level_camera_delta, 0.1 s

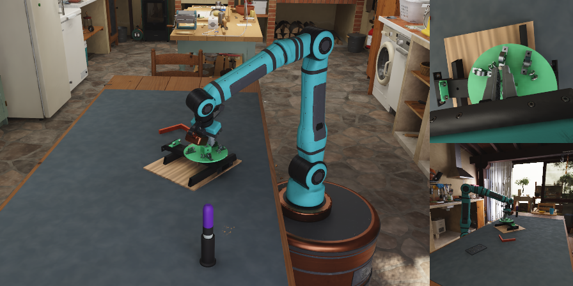R -10 733 1559, 16 89 42, 84 11 -54, 6. Base. Camera 846, 0 43 90, 100 -1 0

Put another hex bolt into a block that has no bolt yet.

R500501501500500500494 B500500500
